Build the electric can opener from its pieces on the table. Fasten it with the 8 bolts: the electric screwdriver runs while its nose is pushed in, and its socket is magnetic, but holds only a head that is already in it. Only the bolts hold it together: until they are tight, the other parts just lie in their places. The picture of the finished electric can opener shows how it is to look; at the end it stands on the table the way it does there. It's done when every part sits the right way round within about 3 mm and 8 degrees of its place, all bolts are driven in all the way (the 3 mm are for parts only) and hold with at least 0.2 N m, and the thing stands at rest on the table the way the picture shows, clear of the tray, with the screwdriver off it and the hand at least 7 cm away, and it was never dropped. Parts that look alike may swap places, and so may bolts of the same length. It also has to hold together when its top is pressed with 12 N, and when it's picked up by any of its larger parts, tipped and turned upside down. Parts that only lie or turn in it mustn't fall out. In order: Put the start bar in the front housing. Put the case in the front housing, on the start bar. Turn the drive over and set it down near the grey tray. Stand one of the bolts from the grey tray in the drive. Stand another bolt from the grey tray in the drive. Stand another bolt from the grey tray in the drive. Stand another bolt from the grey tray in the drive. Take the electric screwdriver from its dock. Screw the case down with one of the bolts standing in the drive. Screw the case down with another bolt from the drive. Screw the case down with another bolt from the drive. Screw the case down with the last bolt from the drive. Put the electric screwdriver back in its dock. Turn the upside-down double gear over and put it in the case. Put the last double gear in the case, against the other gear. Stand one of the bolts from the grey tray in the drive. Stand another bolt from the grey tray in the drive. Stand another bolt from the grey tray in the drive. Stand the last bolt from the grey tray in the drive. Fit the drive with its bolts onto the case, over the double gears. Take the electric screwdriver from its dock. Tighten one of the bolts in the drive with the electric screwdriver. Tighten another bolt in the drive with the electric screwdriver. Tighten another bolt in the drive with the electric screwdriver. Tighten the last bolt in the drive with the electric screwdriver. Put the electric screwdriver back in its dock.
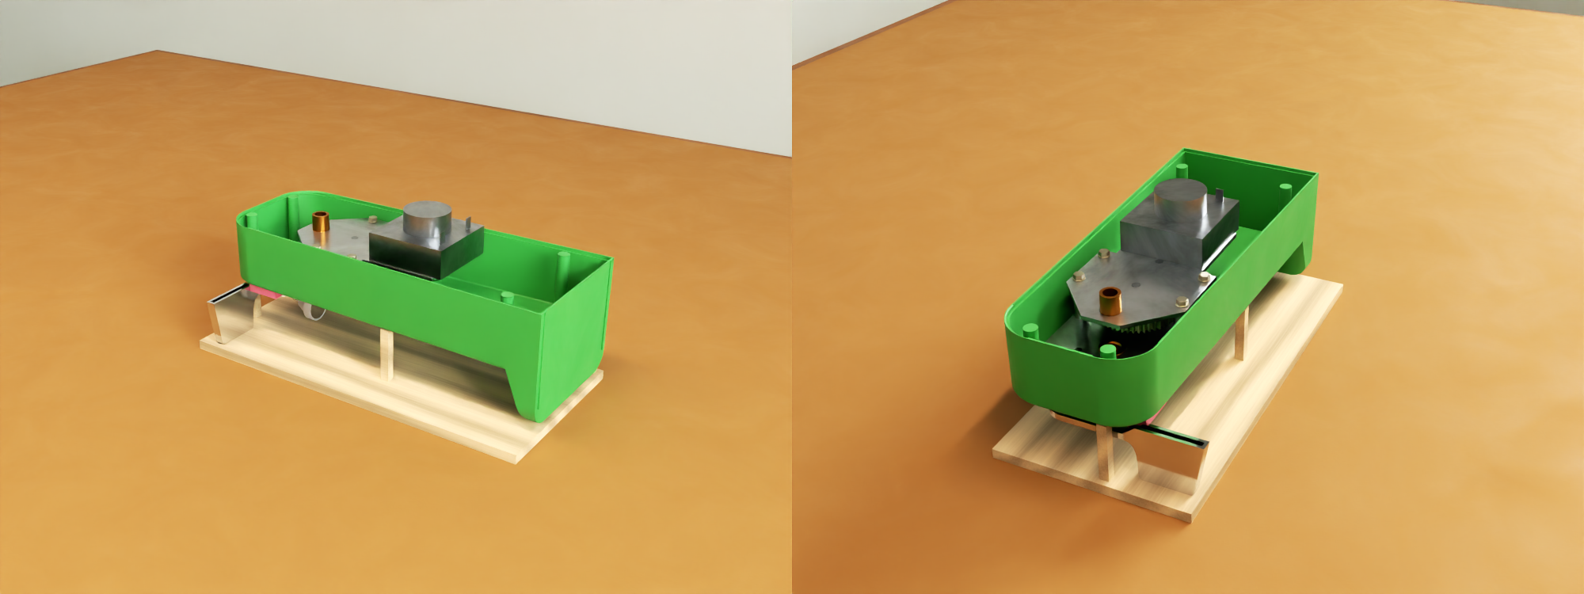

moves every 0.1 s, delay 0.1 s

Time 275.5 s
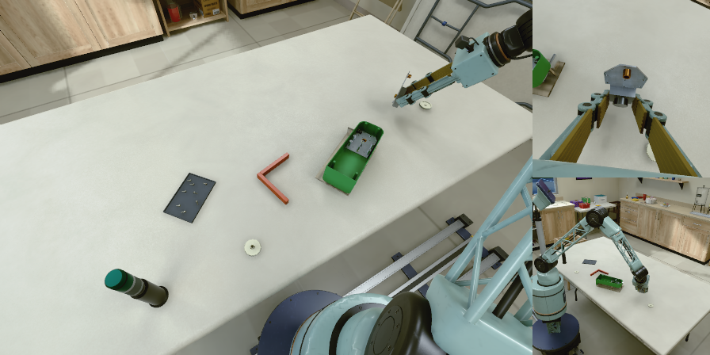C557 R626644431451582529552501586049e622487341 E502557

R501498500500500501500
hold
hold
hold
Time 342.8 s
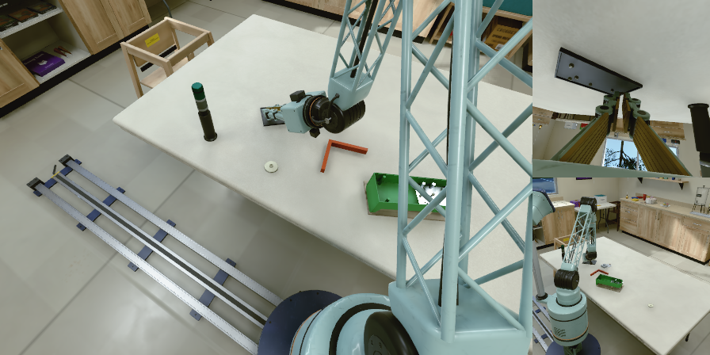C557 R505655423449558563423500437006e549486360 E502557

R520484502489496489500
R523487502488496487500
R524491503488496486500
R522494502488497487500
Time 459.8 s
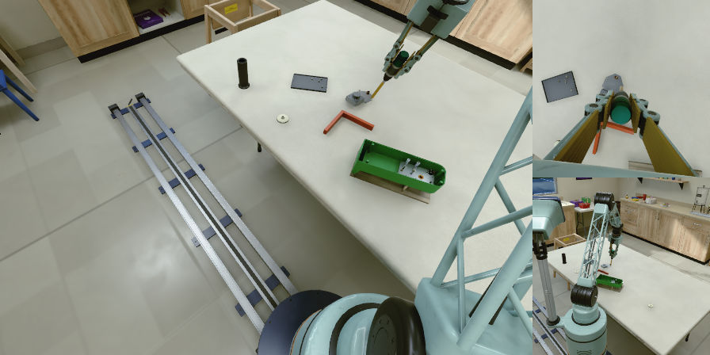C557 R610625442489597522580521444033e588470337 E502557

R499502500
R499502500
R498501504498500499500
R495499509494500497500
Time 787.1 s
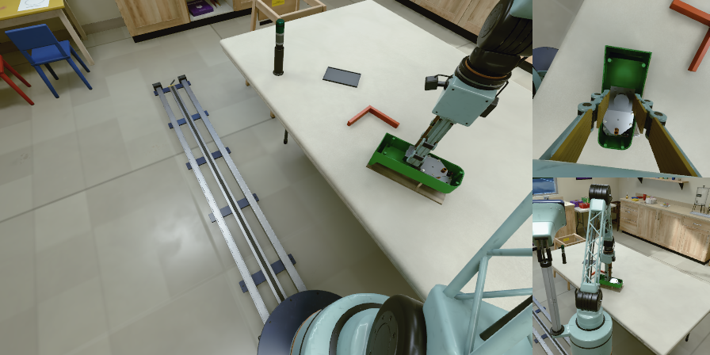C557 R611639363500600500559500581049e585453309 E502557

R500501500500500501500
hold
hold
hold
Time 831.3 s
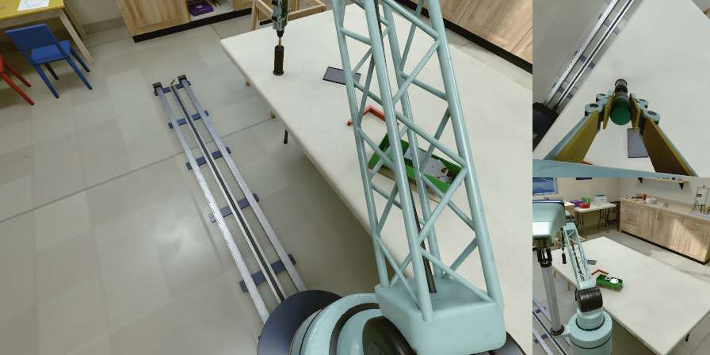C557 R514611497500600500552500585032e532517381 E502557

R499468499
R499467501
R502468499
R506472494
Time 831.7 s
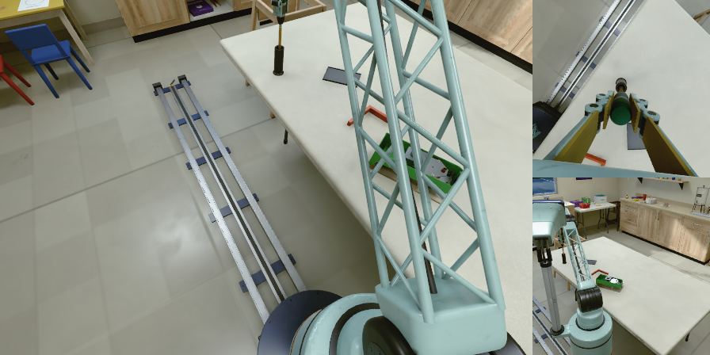C557 R514598498500600501552500585032e532516381 E502557

R513476484
R521478474
R528481466
R531482461
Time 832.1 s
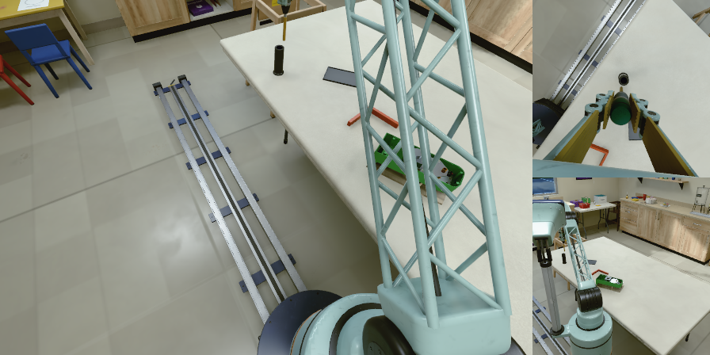C557 R521589490500600500552500585032e537500371 E502557

R533486459
R534489457
R533491457
R533492458
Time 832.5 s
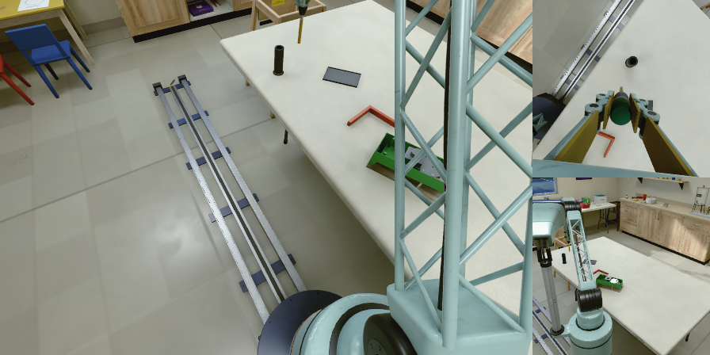C557 R534585473499600502552499585032e545480354 E502557

R534493458
R534494458498500500500
R535495458
R535495459
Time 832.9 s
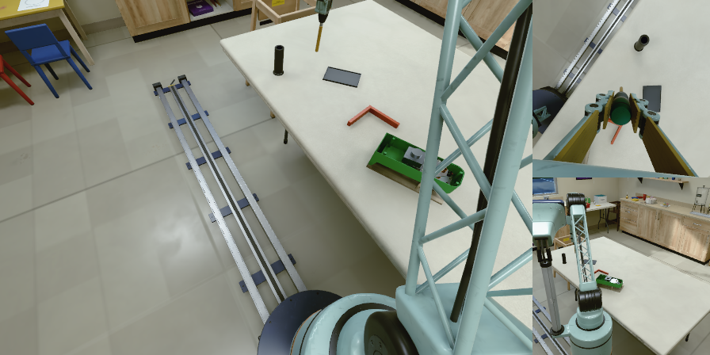C557 R548583456498600502552499585032e553467338 E502557

R535497459
R535498459
R535499459
R535499458
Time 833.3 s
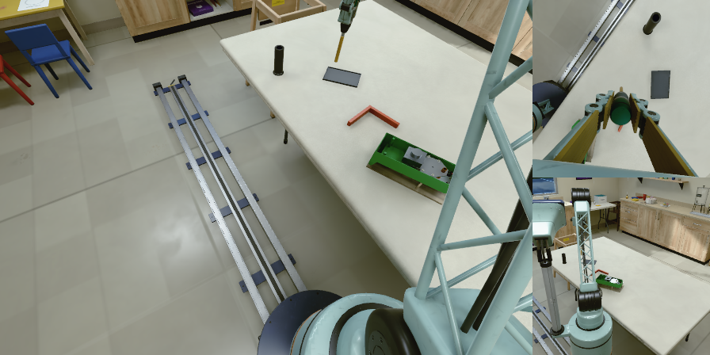C557 R562582439498600502552499585032e559458325 E502557

R534499458
R535500457
R535501458
R535501460
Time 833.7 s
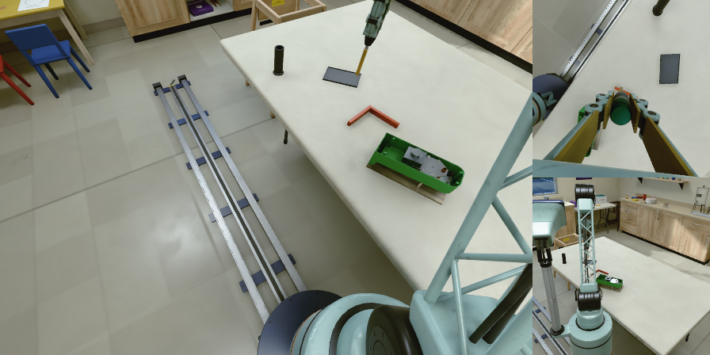C557 R577583421498600502552499585032e564451311 E502557

R534501460
R534502460498500499500
R534503459
R534505459
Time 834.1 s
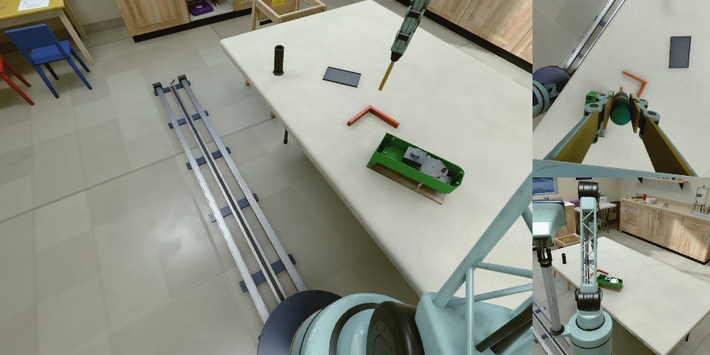C557 R591584404498600501552500585032e569446299 E502557

R534505459
R534505459
R534505460
R535509461
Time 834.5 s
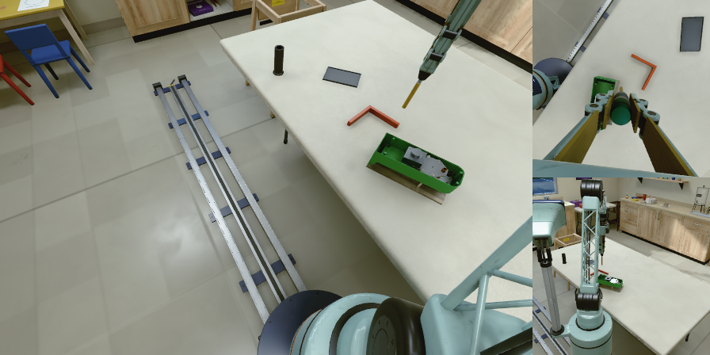C557 R605586387498600502552500585032e572443289 E502557

R536513463
R535516462
R532518463
R528521465
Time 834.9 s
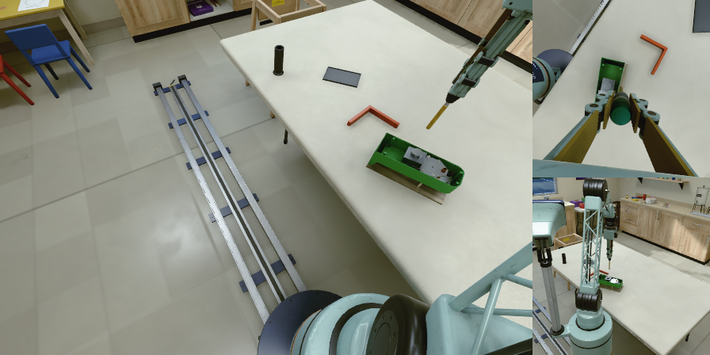C557 R618591373498600501552500585032e575442284 E502557

R523524473
R516526482
R509523490
R503518496
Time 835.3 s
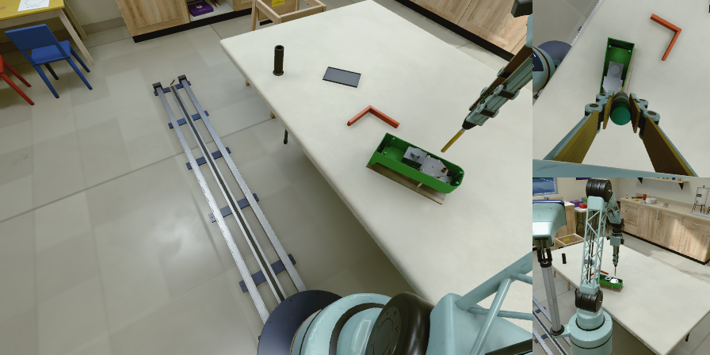C557 R628603361498600501552500585032e581443284 E502557

R500510500499500499500
R500504501
hold
R500499500
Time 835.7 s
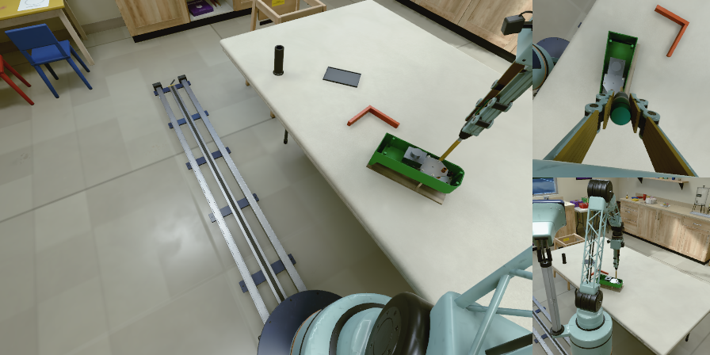C557 R628607361499600499552501585032e582443286 E502557

hold
hold
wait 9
R500500500
R499502501
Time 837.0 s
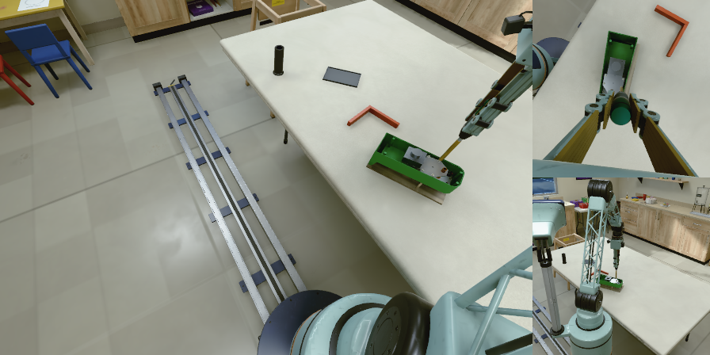C557 R628607361499600500553501585032e582443286 E502557

R499503501
R499504500
hold
R500502500
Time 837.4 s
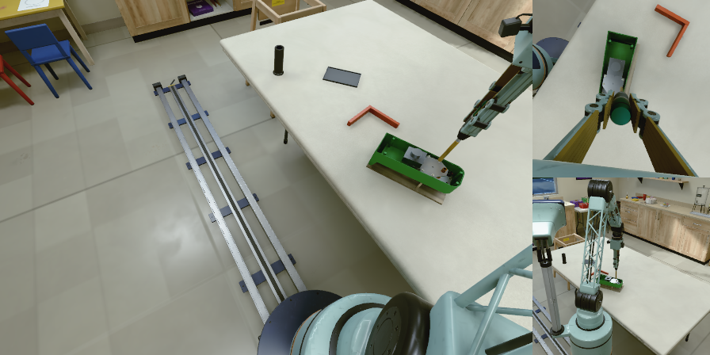C557 R628608361499600500552501585032e582444287 E502557

R500503500
R500503500
R500504499
hold
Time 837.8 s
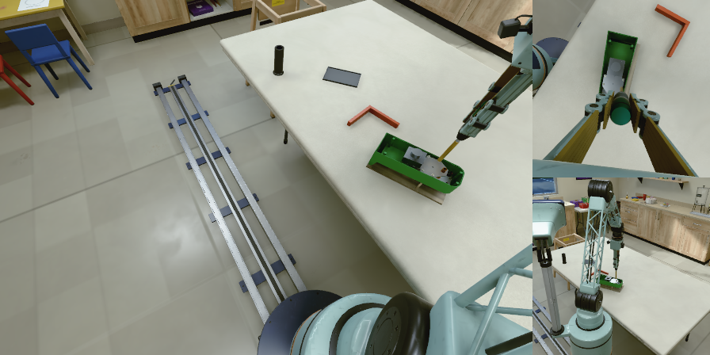C557 R628608361499600500553501585032e582444287 E502557

R500504500
hold
R500504500
hold
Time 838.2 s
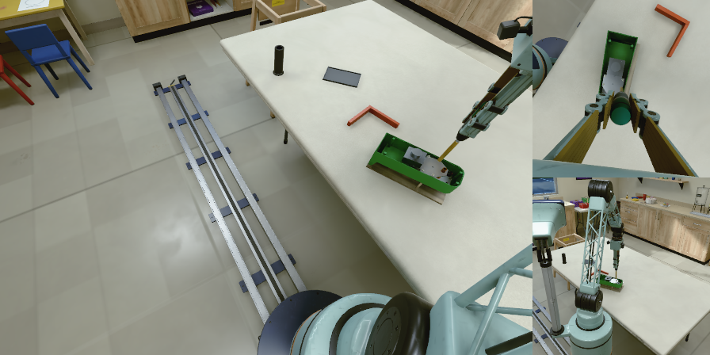C557 R628609361499600500553501585032e582444288 E502557

R500505500
hold
hold
R500503499
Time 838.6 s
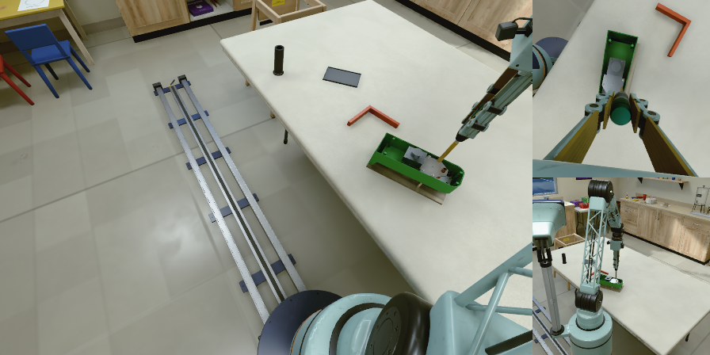C557 R628610361499600499553501585032e583444288 E502557

R500504499
R500504500
R500504500
R500505500
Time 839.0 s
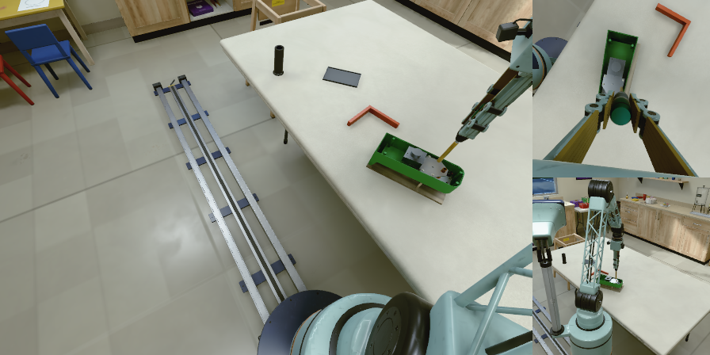C557 R628610361499600500553501585032e583444288 E502557

hold
hold
hold
R500505500
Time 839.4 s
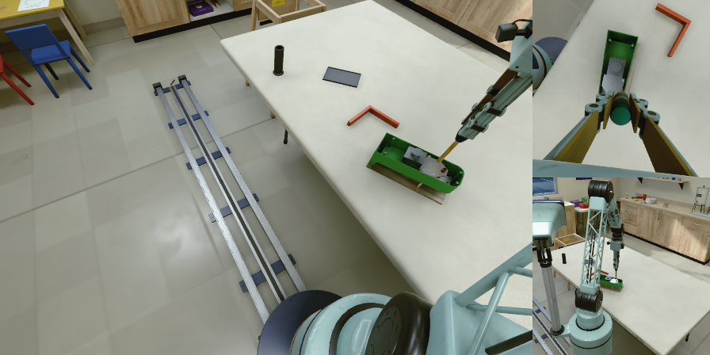C557 R628610361499600500552500585032e583444288 E502557

hold
hold
hold
R500505500
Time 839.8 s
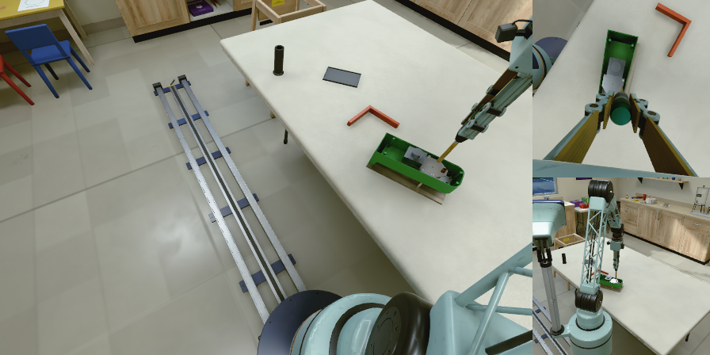C557 R628610361499600500552501585032e583444288 E502557

hold
hold
hold
R500505500
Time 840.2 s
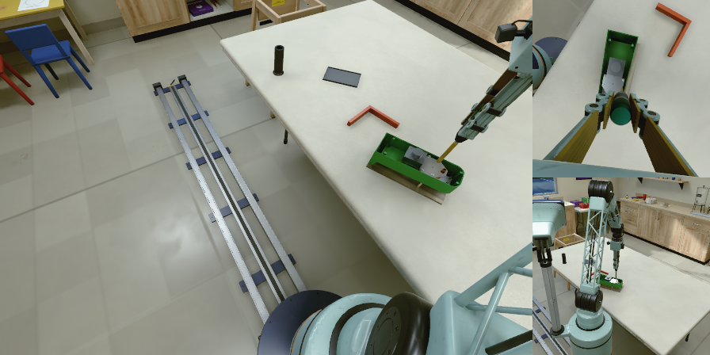C557 R628610361499600500552501585032e583444288 E502557

hold
hold
hold
hold
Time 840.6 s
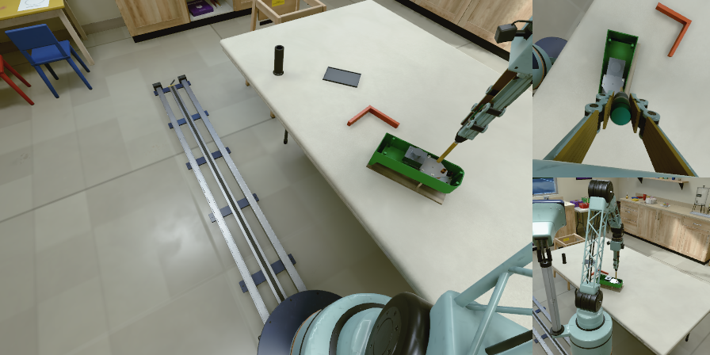C557 R628610361499600500552501585032e583444288 E502557

hold
R500505500
hold
hold
